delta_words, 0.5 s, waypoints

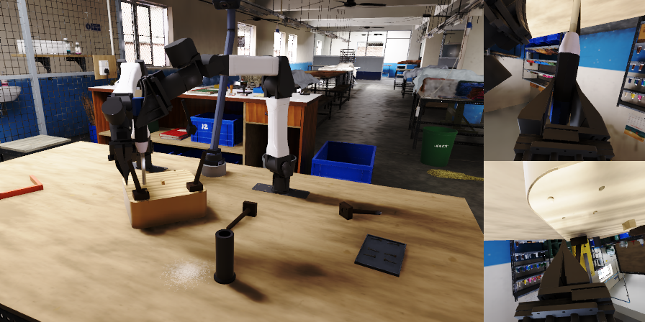R -333 358 919, 29 66 -69, 92 0 39, 0. L -259 170 848, -83 42 -37, 39 -4 -92, 34. Camera 1220, 0 30 95, 100 -2 0

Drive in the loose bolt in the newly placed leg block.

R down 1 tipaway 0 L down 2 near 1 tipaway 0 close 10
